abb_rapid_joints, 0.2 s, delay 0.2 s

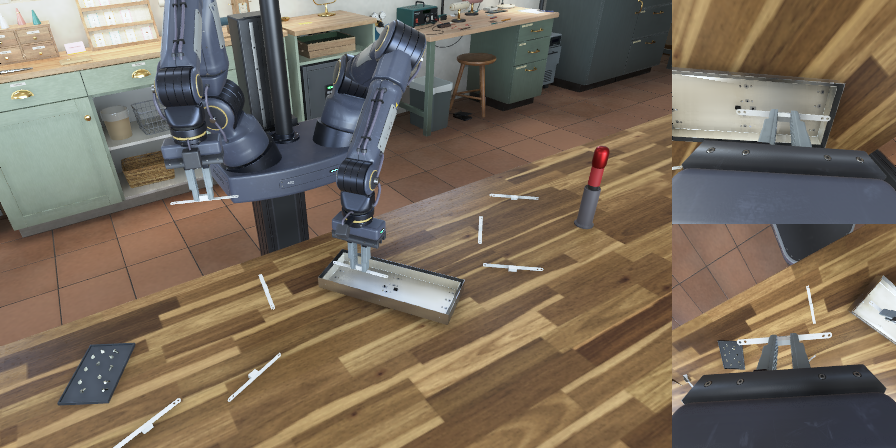R joints -55 18 -83 116 0 52 -7, 345 -341 271, 0 0 -100, 34 94 0, 17. L joints -19 71 12 77 -40 49 -1, 495 -58 66, -1 0 -100, -84 -55 1, 17. Torso joints 563. Base. Camera 1277 -508 742, -76 38 -53, 48 87 -6
T_ROB_R: MoveAbsJ [-54.7,18.3,-82.9,116.2,0.3,52.2,-6.5], vmax, fine, tool0;
T_ROB_R: g_MoveTo 17.5;
T_ROB_L: MoveAbsJ [-19.5,71.1,12.0,77.0,-40.4,49.2,-1.1], vmax, fine, tool0;
T_ROB_L: g_MoveTo 17.4;
Set_torso [563.4];
Set_base [0.0,0.0,0.0];

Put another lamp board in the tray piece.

T_ROB_R: g_MoveTo 13.7;
T_ROB_L: MoveAbsJ [-19.4,71.6,11.7,77.1,-40.7,48.5,-0.9], vmax, fine, tool0;
T_ROB_L: g_MoveTo 13.6;
